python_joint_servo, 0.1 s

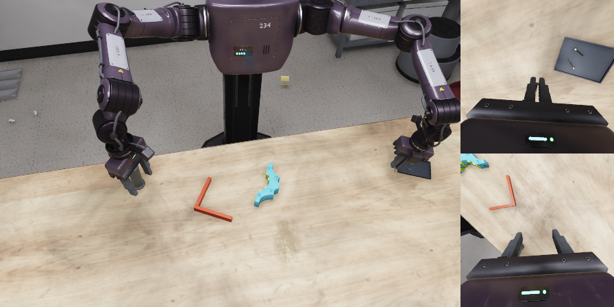R joints 128 41 -133 66 -79 38 50, 589 -365 264, 9 15 -98, 86 -50 0, 62. L joints 97 65 -113 70 -80 21 80, 470 461 65, -9 -22 -97, 23 94 -23, 6. Torso joints 659. Base. Camera 1183 -183 1108, -62 6 -79, 10 99 0
right.servo_j([2.235, 0.719, -2.327, 1.147, -1.373, 0.671, 0.867])
right.gripper.move(0.062)
left.servo_j([1.700, 1.138, -1.969, 1.224, -1.396, 0.370, 1.396])
left.gripper.move(0.006)
torso.move(0.659)
base.move(0.000, 0.000, 0.000)

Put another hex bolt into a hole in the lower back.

right.servo_j([2.247, 0.710, -2.331, 1.135, -1.388, 0.683, 0.857])
left.servo_j([1.825, 1.083, -2.127, 1.254, -1.374, 0.519, 1.150])
left.gripper.move(0.000)
torso.move(0.652)
